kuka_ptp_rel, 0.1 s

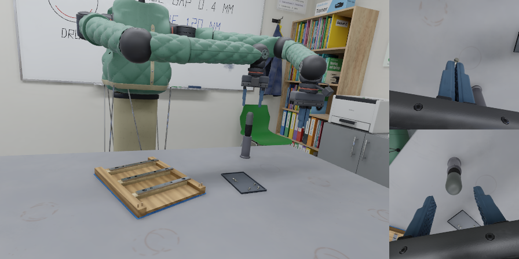R joints 78 -15 -89 84 -102 93 -52, 545 436 248, 0 0 -100, 50 87 0, 58. L joints 89 68 -102 97 87 -77 -163, 759 526 202, -1 0 -100, -22 -97 1, 2. Torso joints 759. Camera 1452 -152 362, -91 33 -23, 33 94 7

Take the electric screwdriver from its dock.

R: PTP_REL {A1 -1.16, A2 -0.02, A3 -0.97, A4 -0.50, A5 -1.05, A6 -0.88, A7 -0.28}
L: PTP_REL {A1 -0.11, A2 -0.03, A3 -0.04, A4 -0.05, A5 -0.05, A6 0.14, A7 0.00}
L: GRIP(0.4)
SET_torso({t1 1.7})
